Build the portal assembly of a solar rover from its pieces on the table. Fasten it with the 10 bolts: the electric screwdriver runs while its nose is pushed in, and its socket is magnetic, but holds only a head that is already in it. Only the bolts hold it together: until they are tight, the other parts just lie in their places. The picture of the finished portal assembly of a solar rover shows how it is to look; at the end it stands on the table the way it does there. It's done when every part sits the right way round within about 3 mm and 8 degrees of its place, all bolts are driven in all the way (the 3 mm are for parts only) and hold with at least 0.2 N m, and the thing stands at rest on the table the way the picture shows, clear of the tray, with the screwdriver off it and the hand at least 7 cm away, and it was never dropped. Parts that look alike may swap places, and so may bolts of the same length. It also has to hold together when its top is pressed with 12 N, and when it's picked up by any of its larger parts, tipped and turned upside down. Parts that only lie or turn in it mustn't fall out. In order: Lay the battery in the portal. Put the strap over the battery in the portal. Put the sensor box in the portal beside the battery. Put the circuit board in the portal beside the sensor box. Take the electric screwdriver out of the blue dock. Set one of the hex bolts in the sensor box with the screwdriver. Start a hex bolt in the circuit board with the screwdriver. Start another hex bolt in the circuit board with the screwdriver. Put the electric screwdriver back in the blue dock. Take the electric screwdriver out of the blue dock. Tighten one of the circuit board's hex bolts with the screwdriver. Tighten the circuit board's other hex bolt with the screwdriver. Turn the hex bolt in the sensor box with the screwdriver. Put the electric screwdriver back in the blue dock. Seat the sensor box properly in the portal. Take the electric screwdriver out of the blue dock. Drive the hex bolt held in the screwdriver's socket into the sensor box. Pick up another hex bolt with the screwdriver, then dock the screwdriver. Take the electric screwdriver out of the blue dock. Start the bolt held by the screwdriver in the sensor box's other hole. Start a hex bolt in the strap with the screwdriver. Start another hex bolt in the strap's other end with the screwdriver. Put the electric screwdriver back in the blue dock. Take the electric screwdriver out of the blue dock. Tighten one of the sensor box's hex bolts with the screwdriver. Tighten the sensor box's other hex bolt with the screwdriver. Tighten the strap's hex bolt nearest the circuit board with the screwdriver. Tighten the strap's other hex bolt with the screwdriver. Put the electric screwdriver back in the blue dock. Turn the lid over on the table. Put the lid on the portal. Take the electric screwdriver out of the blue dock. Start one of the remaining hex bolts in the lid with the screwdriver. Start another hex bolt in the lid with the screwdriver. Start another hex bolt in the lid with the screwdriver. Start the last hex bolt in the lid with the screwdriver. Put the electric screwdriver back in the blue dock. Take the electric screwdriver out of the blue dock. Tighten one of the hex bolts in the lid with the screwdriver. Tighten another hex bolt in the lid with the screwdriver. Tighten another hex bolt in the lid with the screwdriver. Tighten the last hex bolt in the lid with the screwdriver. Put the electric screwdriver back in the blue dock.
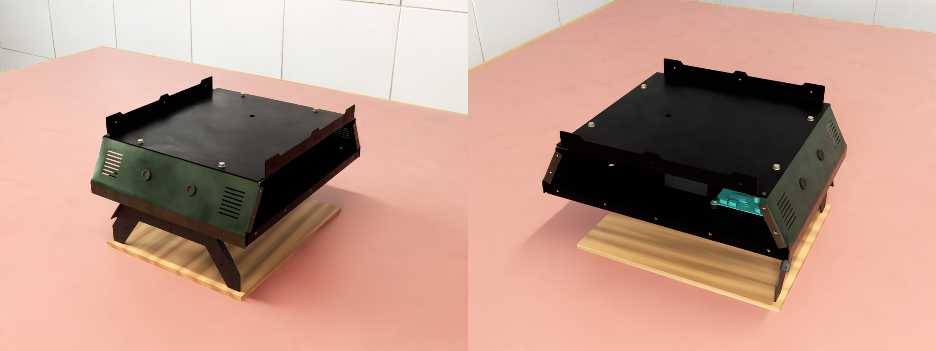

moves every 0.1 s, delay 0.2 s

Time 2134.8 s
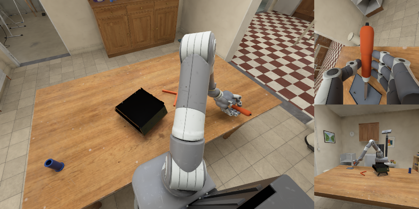C553 R633677378582555487446568450022t500476675i530521678m500521678r470522677e534558346

R497499508
R497499508
R498499508
R498499508
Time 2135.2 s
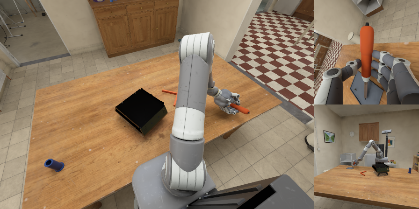C553 R632677381582555487446568450022t500476675i530521678m500521678r470522677e534559347

R498499509
R498499509500499499500
R498500508500498500500
R499500507
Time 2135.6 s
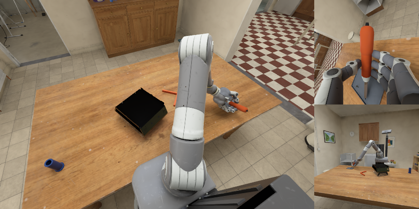C553 R632677385582555487446568450022t500476675i530521678m500521678r470522677e534560348

R499501504
R499501502
hold
hold
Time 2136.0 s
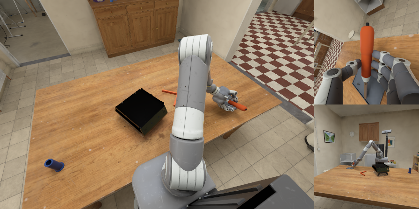C553 R631677387582555488447568450022t500476675i530521678m500521678r470522677e534561349

hold
R499498500
R500496497
R502494493
R504491490500500499500
R506492492
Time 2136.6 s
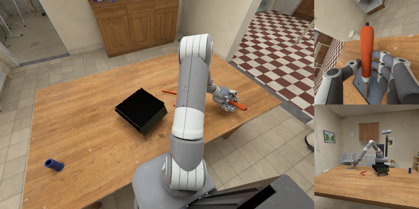C553 R631676387582555489447568449022t500476675i530521678m500521678r470522677e534560348

R507495495
R506498498
hold
hold
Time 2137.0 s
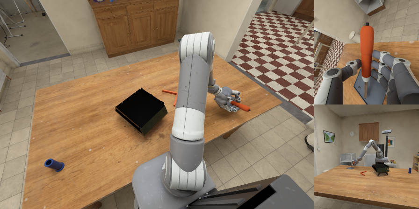C553 R634674383583555489448569449022t500476675i530521678m500521678r470522677e534558347

hold
hold
hold
hold
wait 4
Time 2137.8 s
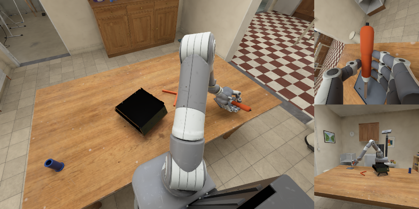C553 R634674383583555489448569449022t500476675i530521678m500521678r470522677e534558347

hold
hold
hold
hold
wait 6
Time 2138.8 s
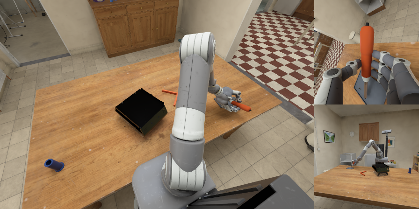C553 R634674383583555489448569449022t500476675i530521678m500521678r470522677e534558347

hold
hold
hold
hold
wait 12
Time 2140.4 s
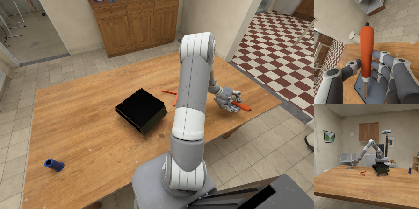C553 R634674383583555489448569449022t500476675i530521678m500521678r470522677e534558347

hold
hold
hold
hold
hold
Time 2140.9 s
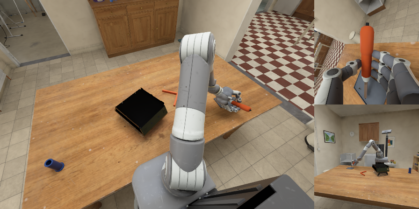C553 R634674383583555489448569449022t500476675i530521678m500521678r470522677e534558347

hold
hold
hold
hold
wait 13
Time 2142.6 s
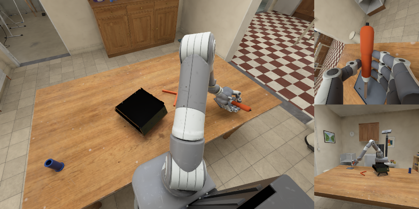C553 R634674383583555489448569449022t500476675i530521678m500521678r470522677e534558347

hold
hold
hold
hold
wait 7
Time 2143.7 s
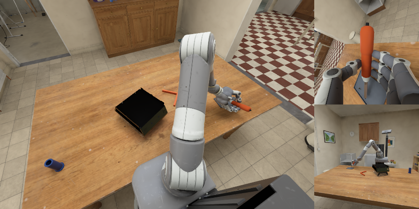C553 R634674383583555489448569449022t500476675i530521678m500521678r470522677e534558347

hold
hold
hold
hold
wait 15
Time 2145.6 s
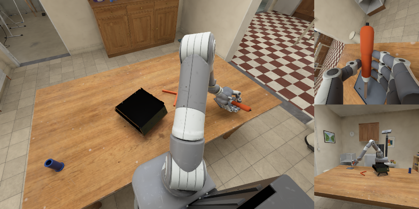C553 R634674383583555489448569449022t500476675i530521678m500521678r470522677e534558347

hold
hold
hold
hold
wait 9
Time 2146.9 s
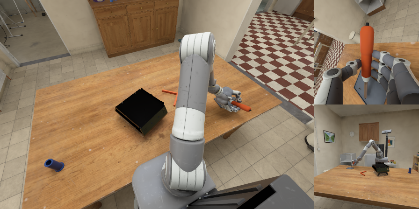C553 R634674383583555489448569449022t500476675i530521678m500521678r470522677e534558347

hold
hold
hold
hold
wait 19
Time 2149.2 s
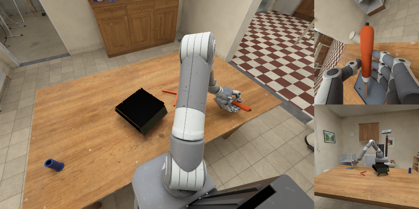C553 R634674383583555489448569449022t500476675i530521678m500521678r470522677e534558347

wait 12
Ri500486495
hold
hold
hold
hold
hold
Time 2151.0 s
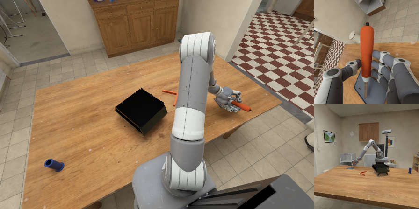C553 R634674383583555489448569449022t500476675i530521678m500521678r470522677e534558347

hold
hold
hold
hold
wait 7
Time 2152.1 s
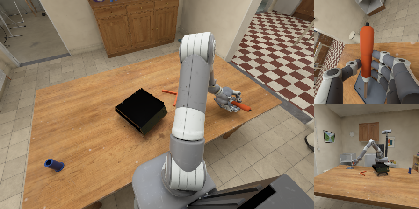C553 R634674383583555489448569449022t500476675i530521678m500521678r470522677e534558347

hold
hold
hold
hold
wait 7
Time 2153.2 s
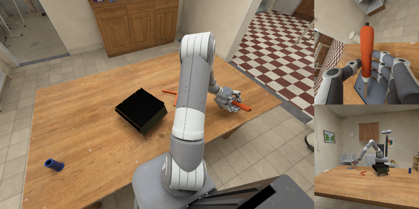C553 R634674383583555489448569449022t500476675i530521678m500521678r470522677e534558347

hold
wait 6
R500497500
R500489500
R498482499
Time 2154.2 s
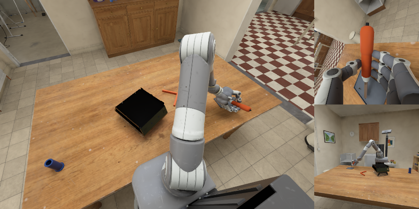C553 R634674383583555489448569449022t500476675i530521678m500521678r470522677e534558347

R490477498498498500500
R481475496496497499500
R469478492494495497500e483482482
R459483489492493496500
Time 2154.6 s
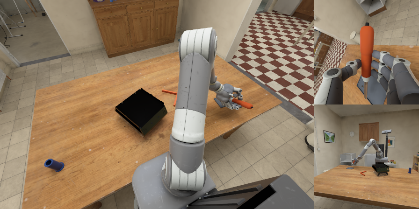C553 R631666383583555489449568447022t500476675i530521678m500521678r470522677e532554342

R454484487491493496500
R452484486491493496500
R452485486491493496500
R452486486492494495500
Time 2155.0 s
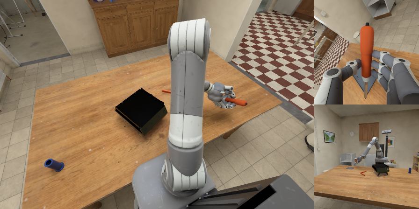C553 R614658378587549492459563434022t500476675i530521678m500521678r470522677e523545334

R452487487492494495500
R453487487491493495500
R453487487491493495500
R453487488492493494500
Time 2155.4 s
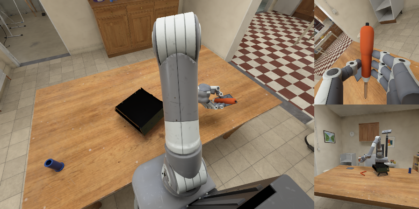C553 R592651372590543497471556423022t500476675i530521678m500521678r470522677e513539324

R452487489492494494500
R453488489492494494500
R455487488492493494500
R456486487493493493500
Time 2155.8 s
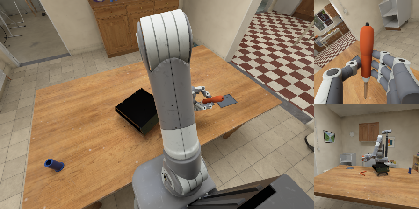C553 R571645367594535502484548414022t500476675i530521678m500521678r470522677e506536315

R456485486493493493500
R455485485493493493500
R454485485493494493500
R453485486493494492500
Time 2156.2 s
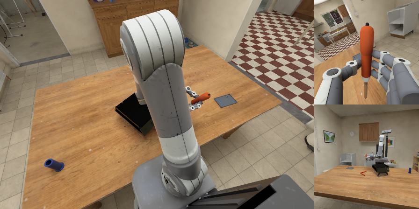C553 R552639361596527511499539408022t500476675i530521678m500521678r470522677e500534307

R451485486494493492500
R451486486494493492500
R452486486494493492500
R453487487495493492500
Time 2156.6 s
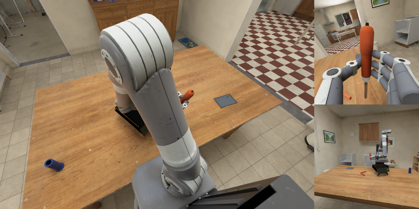C553 R531632355596518519514529405022t500476675i530521678m500521678r470522677e493533301

R455487487495493492500e482506493
R456486487495493491500
R455486488495493491500
R454486488496493491500
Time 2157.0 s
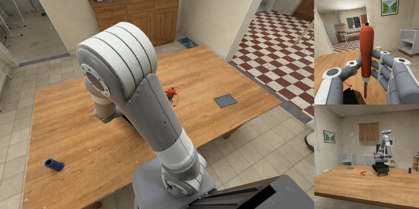C553 R510625349595509529527518406022t500476675i530521678m500521678r470522677e486535296

R456487487496493491500
R461491488496494492500
R472501492498496494500
R484510497499498496500
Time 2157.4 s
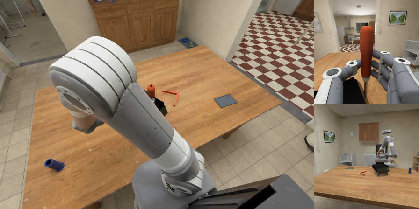C553 R491619344592500540539507408022t500476675i530521678m500521678r470522677e478538290

R494514500
R500512500
R501506500
hold
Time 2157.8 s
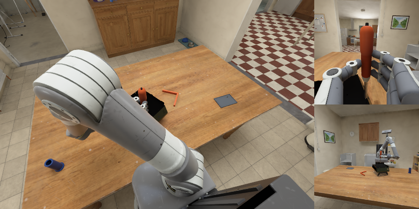C553 R484623342591496542542504409022t500476675i530521678m500521678r470522677e470542288

hold
R501500500
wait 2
R500499500
hold
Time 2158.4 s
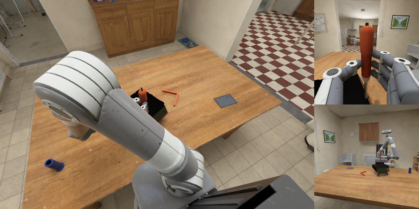C553 R485625342591496542542504409022t500476675i530521678m500521678r470522677e469543289

hold
hold
hold
hold
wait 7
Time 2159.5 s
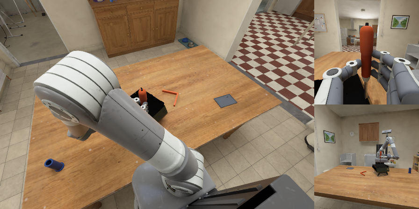C553 R484624342591496542542504409022t500476675i530521678m500521678r470522677e469543289

hold
hold
hold
hold
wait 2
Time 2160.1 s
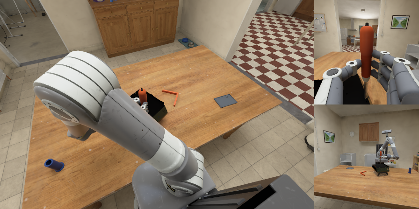C553 R484624342591496542542504409022t500476675i530521678m500521678r470522677e469543289

hold
hold
hold
hold
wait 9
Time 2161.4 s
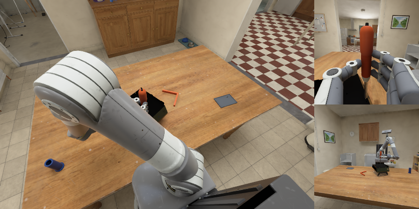C553 R484624342591496542542504409022t500476675i530521678m500521678r470522677e469543289

hold
hold
hold
hold
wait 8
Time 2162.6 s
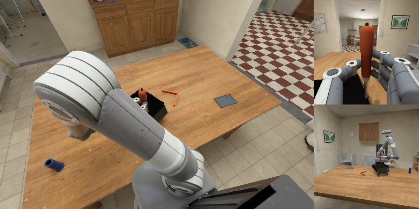C553 R484624342591496542542504409022t500476675i530521678m500521678r470522677e469543289

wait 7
R500500499
R499501497501499500500
R497501495
R496501495
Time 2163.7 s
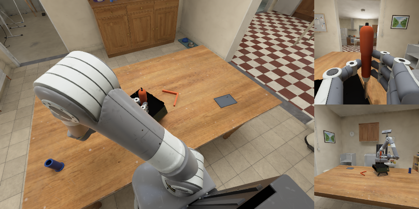C553 R484625342591496542542504409022t500476675i530521678m500521678r470522677e469543289

R497500496
hold
hold
R501500500
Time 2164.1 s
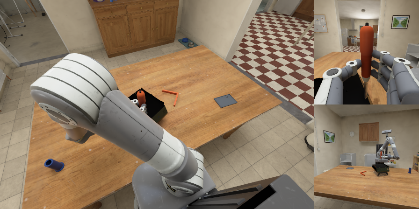C553 R483625340590496543543505410022t500476675i530521678m500521678r470522677e468544288

hold
hold
hold
hold
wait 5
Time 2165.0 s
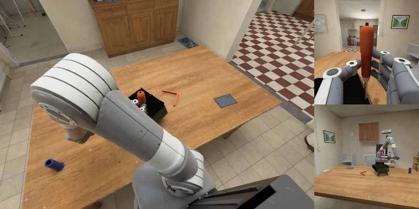C553 R483625340590496543543505410022t500476675i530521678m500521678r470522677e468544288

hold
hold
hold
hold
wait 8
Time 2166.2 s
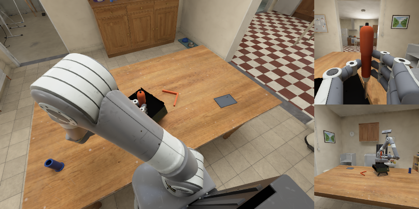C553 R483625340590496543543505410022t500476675i530521678m500521678r470522677e468544288

hold
hold
hold
hold
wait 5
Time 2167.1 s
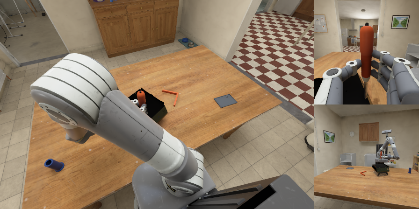C553 R483625340590496543543505410022t500476675i530521678m500521678r470522677e468544288

hold
Rt500524490r500489496
hold
R500499500
R499499501
R499499502
R500499501
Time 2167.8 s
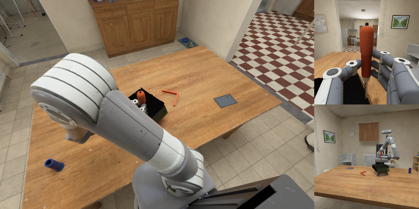C553 R483625340590496543543505410022t500476675i530521678m500521678r470522677e468544288

hold
hold
hold
hold
hold
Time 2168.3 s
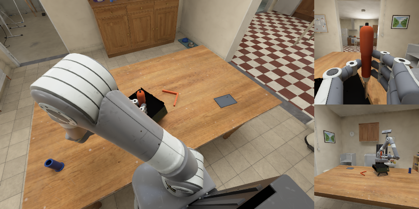C553 R483625340590496543543505410022t500476675i530521678m500521678r470522677e468544288

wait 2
R502501500
R504504500
R504504500
hold
R500500500
R498500501
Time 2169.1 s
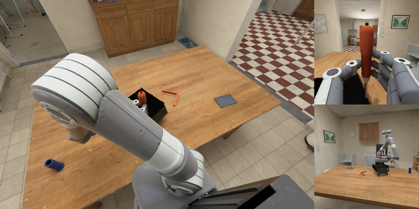C553 R484626340590496543543505410022t500476675i530521678m500521678r470522677e468544289

hold
R499500500r500488496
Ri500487495
hold
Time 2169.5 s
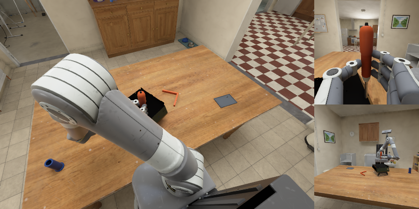C553 R484626341590496543543504410022t500476675i530520678m500521678r470523677e467544289

hold
hold
R500501500
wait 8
R500500500
R499497500500500501500
R499495499
hold
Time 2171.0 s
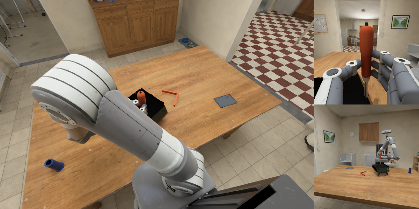C553 R483626340590496543543504410022t500476675i530520678m500521678r470523677e467545289

R500499500
hold
hold
hold
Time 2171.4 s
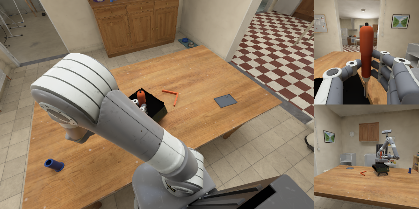C553 R483625340590497543543505410022t500476675i530520678m500521678r470523677e468544288

hold
hold
hold
hold
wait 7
